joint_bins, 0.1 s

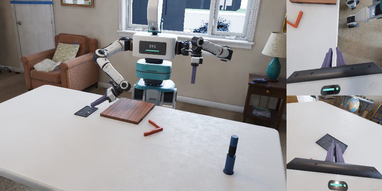R joints 83 22 -117 84 -131 106 139, 536 -324 47, 25 -81 -53, -94 -32 5, 6. L joints 89 67 -66 114 -81 111 -41, 389 320 235, 0 0 -100, -100 0 0, 16. Torso joints 315. Base. Camera 2025 326 767, -91 -19 -37, -21 98 3

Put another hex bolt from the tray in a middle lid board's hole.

133 133 126 148 127 125 117 1 128 128 128 128 128 128 128 32 128 128 128 128
